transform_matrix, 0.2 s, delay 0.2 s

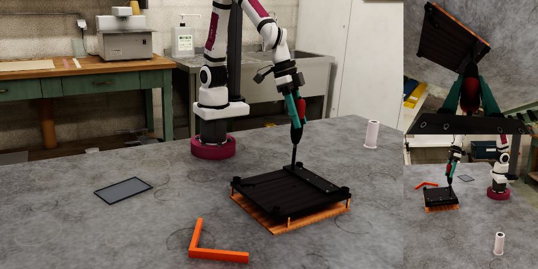R 373 98 216, 31 20 -93, -54 84 0, 34. Camera 1182 -538 537, -87 36 -34, 38 92 0
matrix: -0.778 -0.544 0.314 0.373 -0.505 0.839 0.201 0.098 -0.373 -0.002 -0.928 0.216; gripper: 0.034

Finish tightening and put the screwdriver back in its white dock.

matrix: -0.779 -0.543 0.314 0.373 -0.505 0.840 0.199 0.098 -0.372 -0.003 -0.928 0.213; gripper: 0.000
